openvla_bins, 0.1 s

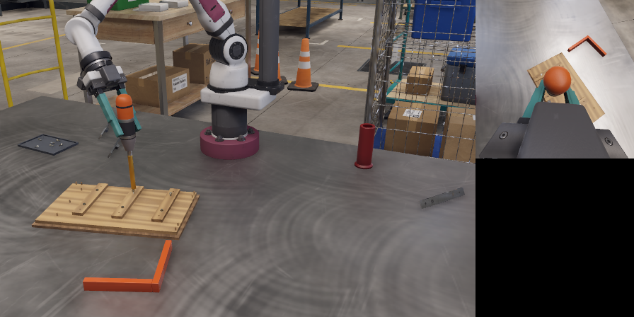R -240 -65 1067, 43 90 -7, -71 29 -64, 34. Camera 1318, -1 -91 -41

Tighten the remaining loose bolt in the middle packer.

128 128 129 128 128 128 0
